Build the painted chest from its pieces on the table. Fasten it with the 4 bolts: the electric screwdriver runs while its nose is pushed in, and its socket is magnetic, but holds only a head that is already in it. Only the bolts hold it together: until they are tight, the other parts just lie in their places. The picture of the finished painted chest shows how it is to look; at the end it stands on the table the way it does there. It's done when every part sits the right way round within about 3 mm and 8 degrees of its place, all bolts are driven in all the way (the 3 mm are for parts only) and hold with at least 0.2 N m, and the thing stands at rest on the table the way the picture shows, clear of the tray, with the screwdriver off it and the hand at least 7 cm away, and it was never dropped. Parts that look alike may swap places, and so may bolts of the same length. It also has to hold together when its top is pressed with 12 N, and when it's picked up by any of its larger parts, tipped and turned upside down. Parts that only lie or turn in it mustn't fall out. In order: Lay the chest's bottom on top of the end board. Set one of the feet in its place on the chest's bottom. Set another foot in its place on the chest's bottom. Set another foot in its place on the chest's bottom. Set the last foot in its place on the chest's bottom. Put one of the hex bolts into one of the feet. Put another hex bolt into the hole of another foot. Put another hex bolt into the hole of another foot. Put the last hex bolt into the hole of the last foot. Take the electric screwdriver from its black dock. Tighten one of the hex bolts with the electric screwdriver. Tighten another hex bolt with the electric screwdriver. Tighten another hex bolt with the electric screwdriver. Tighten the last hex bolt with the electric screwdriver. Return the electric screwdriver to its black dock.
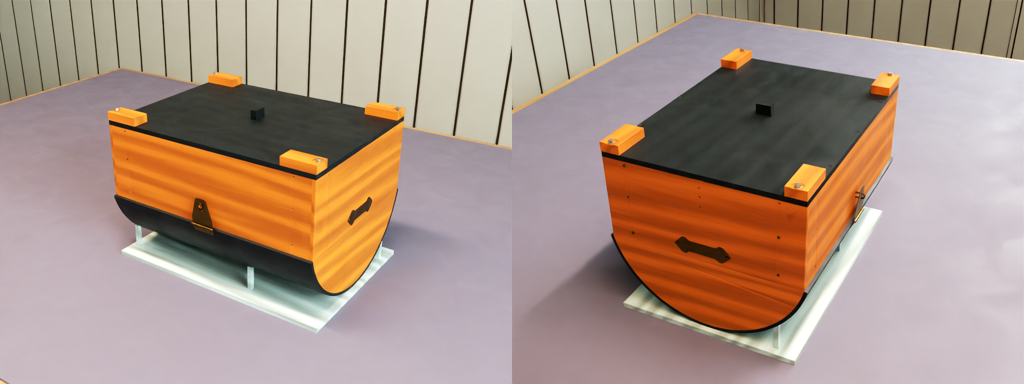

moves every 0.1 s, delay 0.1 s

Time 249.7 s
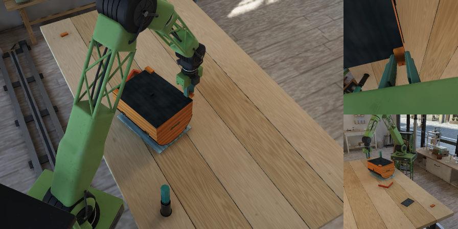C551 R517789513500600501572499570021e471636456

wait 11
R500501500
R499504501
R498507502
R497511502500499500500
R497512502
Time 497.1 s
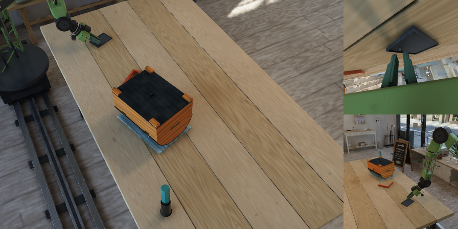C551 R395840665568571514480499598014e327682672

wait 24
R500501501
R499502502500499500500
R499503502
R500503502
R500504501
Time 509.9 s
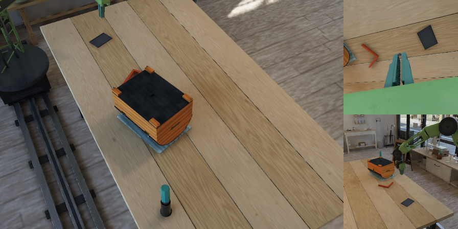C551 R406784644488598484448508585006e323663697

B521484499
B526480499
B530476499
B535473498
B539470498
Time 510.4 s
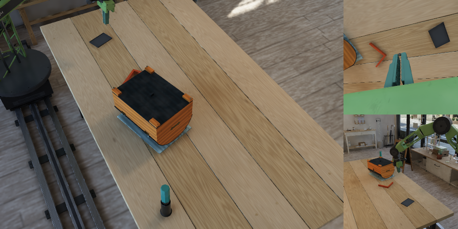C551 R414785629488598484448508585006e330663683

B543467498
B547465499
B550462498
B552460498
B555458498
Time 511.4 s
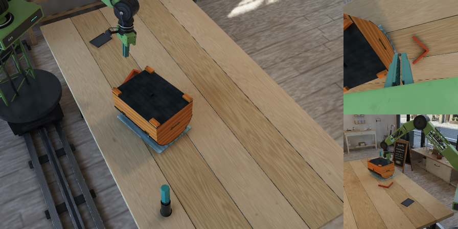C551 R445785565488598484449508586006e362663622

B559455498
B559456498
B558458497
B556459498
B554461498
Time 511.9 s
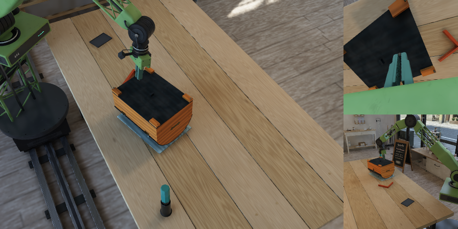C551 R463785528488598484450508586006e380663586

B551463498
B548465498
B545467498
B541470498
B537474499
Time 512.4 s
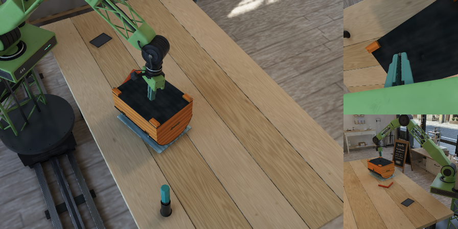C551 R478785499488598484451508587006e396663556

B532477499
B527480499
B523484499
B518487499
B512491500
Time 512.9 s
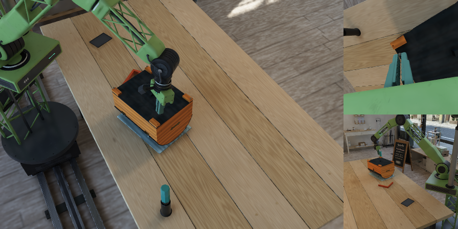C551 R486785482488598484451508587006e405663538

B507495500
hold
hold
hold
hold
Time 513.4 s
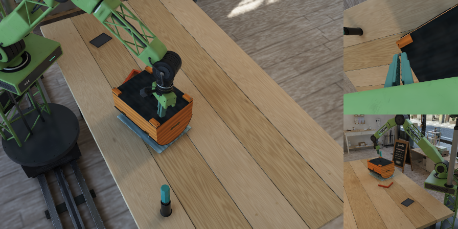C551 R488785479488598484451508587006e407663534

hold
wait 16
R500500499499500501500
R499501499498499502500
R498502498497498504500
R496502497495496507500
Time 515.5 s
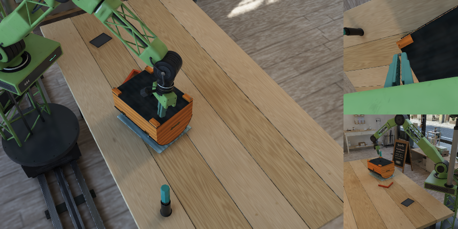C551 R487785478486597482450508586006e408663535

R495503496492495510500
R495503495490494513500
R495502495489494514500
R494503496489494514500
R495502496489494513500
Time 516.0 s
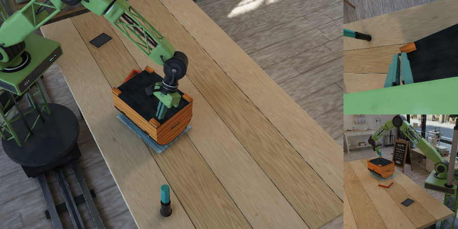C551 R485786476470589466440510579006e414668538

R497501496490494512500
R498501497492496510500
R499502498494497508500
R500504500
R499506500499499502500
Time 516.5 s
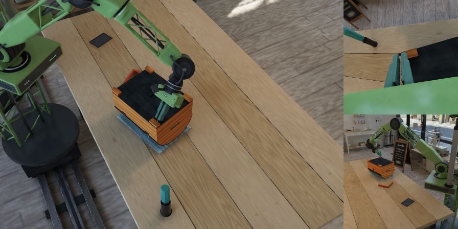C551 R484787474458576451432510573006e421673541

R499505500
R500503500
hold
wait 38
R500501500
R499502500
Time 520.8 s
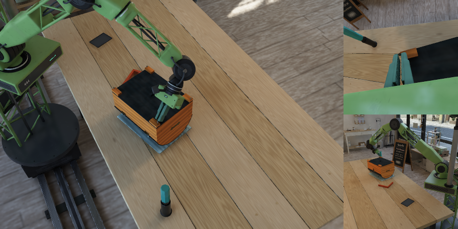C551 R483789474458576450432509572006e422675541

R499503500
hold
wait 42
R499500499
hold
R500500499
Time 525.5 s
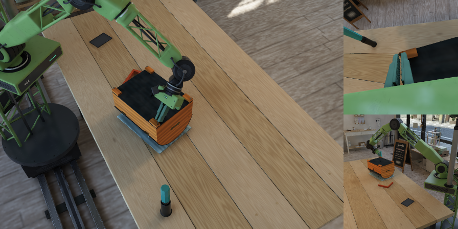C551 R483789474458576450432509572006e422675541

hold
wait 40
R500501500
hold
R500501500
R500501500
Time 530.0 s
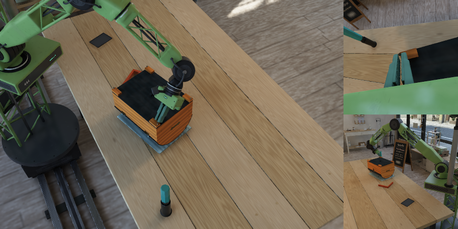C551 R483790474458576450432509572006e422675541

hold
hold
hold
R500501500
hold
R500502500
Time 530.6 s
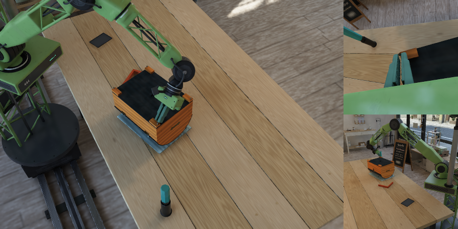C551 R483790474458576450432509572006e422675541

R500502500
R501503500
R501503500
R500503500
hold
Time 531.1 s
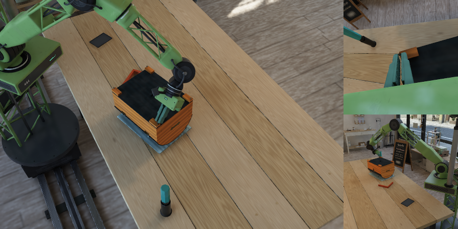C551 R483791474458576450432509572006e423676541

hold
hold
hold
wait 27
R500500500500500500514
R500500499500500500508
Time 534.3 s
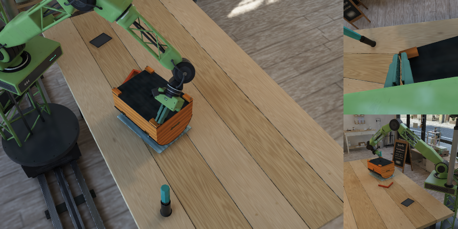C551 R483792474458576450432509572006e423676541

hold
hold
hold
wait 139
R500497500
R500492500
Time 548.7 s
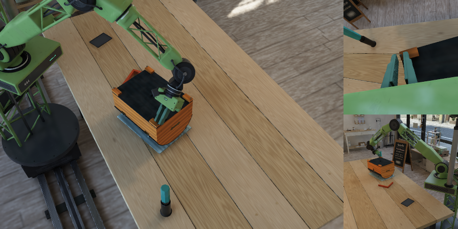C551 R483792474458576450432509572014e423676541

R500484497500500499500
R501477491501501498538
R502475479503503495500
R504477468506505492500
R506483458508506490500
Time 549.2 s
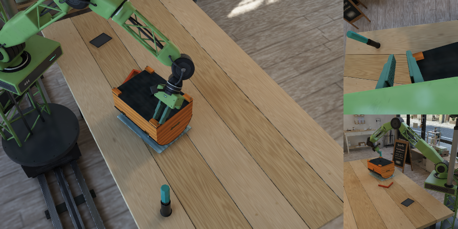C551 R484782468460579454434510575035e419673539

R509489453509507490500
R509496451509507489500
R508500452509507489500
R506501452508507489500
R506502451508507489500
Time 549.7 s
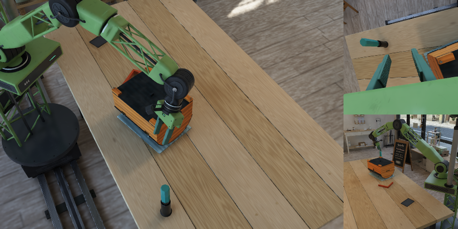C551 R488778443472592473447509584052e414678520

R504503451508507489500
R505506452509507489500
R507511454509507489500
R508513455508507489500
R507514459507507490500
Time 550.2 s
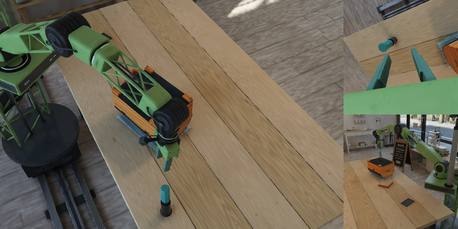C551 R491781418488599491460504592052e412694498

R506517465506506491500
R504520474505504493500
R502521484
R501518492
R501512497500500499500
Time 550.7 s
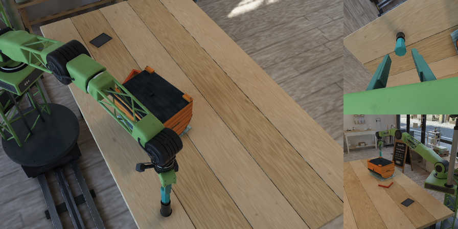C551 R493791404499600500467500594052e411712483

R500507500
hold
hold
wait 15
R500501500
R500506500
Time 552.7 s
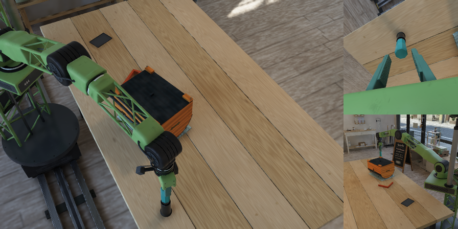C551 R493793404499600500467500594052e411713482

R500512500
R500515499
R500515500
R499516500
R500517500
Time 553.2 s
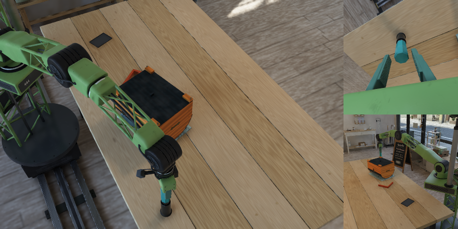C551 R493799404499600500467500594052e411715482

R499519500
R499521501
R499519500
R500516500
R500509500
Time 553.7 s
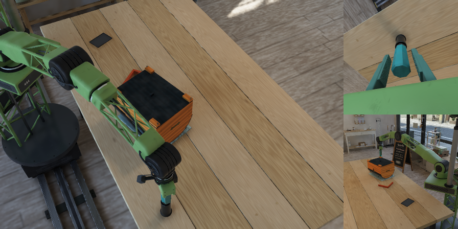C551 R493809404499600500467500594052e412717481

R500503500
hold
R500500500500500500460
R500500500500500500460
R500499500500500500460
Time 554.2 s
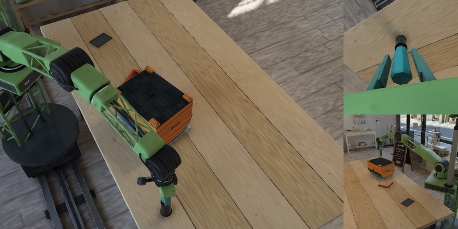C551 R493811404499600500467500594045e412718481

R500500500500500500463
hold
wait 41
R500498499
R500494499
R500485499
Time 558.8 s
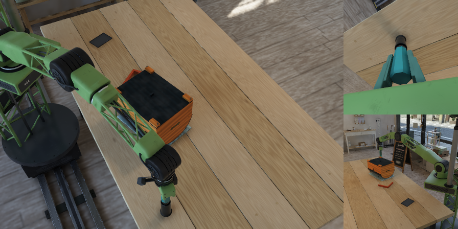C551 R493811404499600500467499594032e412718481

R501474501
R502463502
R502454501
R502448501
R502448507500498500500
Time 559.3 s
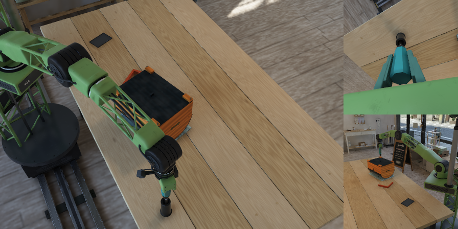C551 R493796404499600500467500594032e411714482

R504453516500495500500
R505457526500493500500
R507462534500491500500
R508468541500491500500
R509473544500491500500
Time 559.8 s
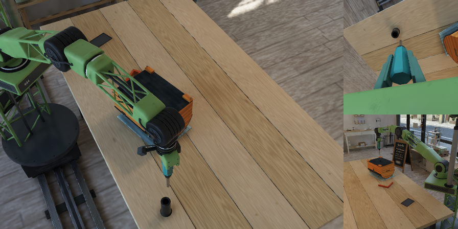C551 R496773414500600500458500591032e410700491

R510475544500491500500
R511477546500490500500
R511479547500490500500
R511481548500491500500
R512483550501491500500
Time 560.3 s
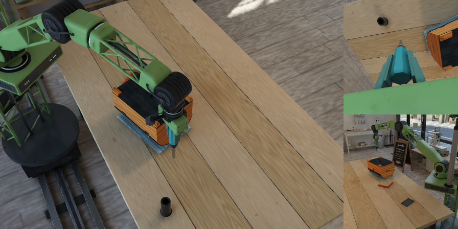C551 R501760438500600499443501582032e410683507

R512485552501491500500
R513486552500491500500
R513487550500491500500
R513490549500491500500
R512492549501491500500
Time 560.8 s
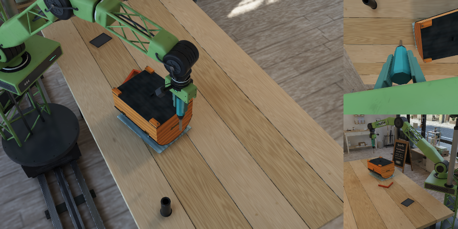C551 R508753465500600499430500571032e410671524

R512492551501491500500
R512493551500490500500
R512495550500491500500
R511500547500492500500
R508504541500494500500
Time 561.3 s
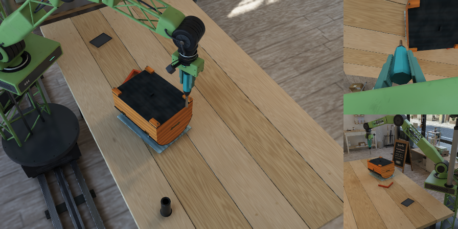C551 R514750492500600499419500558032e411665539

R505507534500496500500
R503513523501498500500
R503516513501499500500
R501512505
R501506502
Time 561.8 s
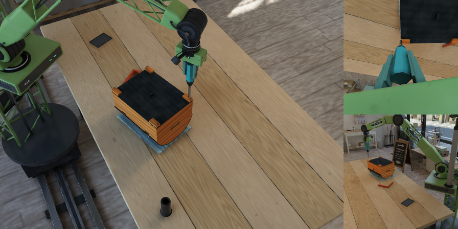C551 R517755507500600500415500552032e413663547

R500502500
hold
hold
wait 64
R499499501
R500499503
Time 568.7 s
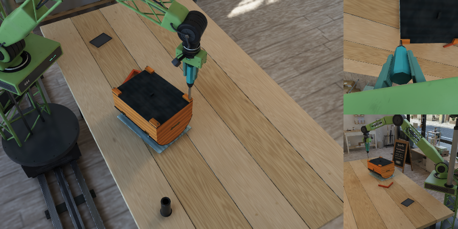C551 R518757508500600500415500552032e413663547

R502500504
R503501504
R503501504
R502500503
hold
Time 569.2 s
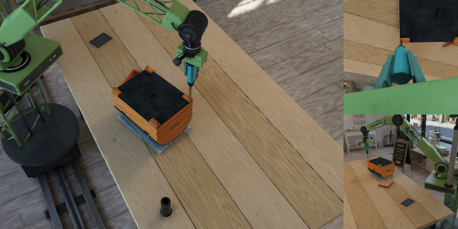C551 R518758509500600500415500552032e414663548

R501500500
R500500500
R500500500
hold
hold
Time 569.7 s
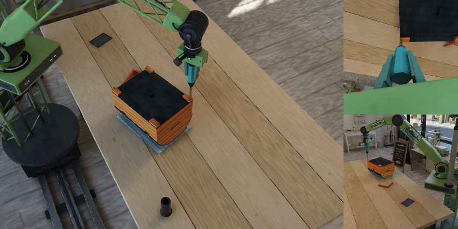C551 R519758510500600500415500552032e414664548

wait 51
R501499500
hold
hold
R500499500
hold
hold
hold
hold
hold
hold
hold
hold
hold
hold
hold
hold
hold
hold
hold
hold
hold
hold
hold
hold
hold
hold
hold
hold
hold
hold
hold
hold
hold
hold
hold
hold
hold
hold
hold
hold
hold
hold
hold
hold
hold
hold
hold
hold
hold
hold
hold
hold
hold
R500500500
R500501499
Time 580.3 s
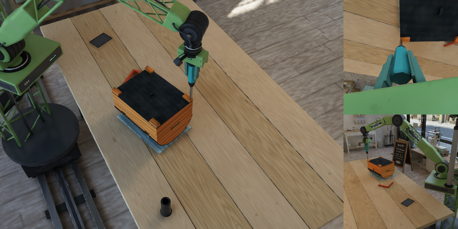C551 R519759510500600500415500552032e415664548

R500503499
R500503499
R500504500
hold
R500504501
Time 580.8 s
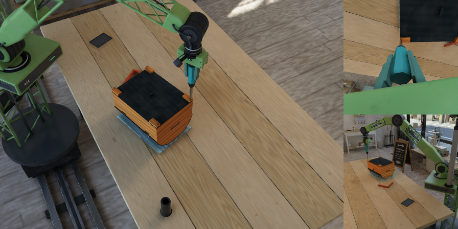C551 R519760509500600500415500552032e415664548

hold
R501503501
hold
R501502500
R501501499
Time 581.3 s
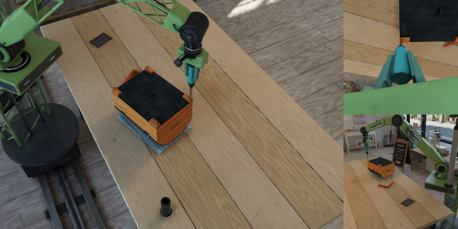C551 R519760510499600500415500552032e415665548

R501500500
hold
R500499500
hold
hold
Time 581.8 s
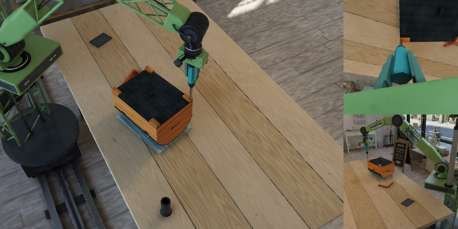C551 R519760510499600500415499552032e415665548

hold
hold
hold
hold
hold
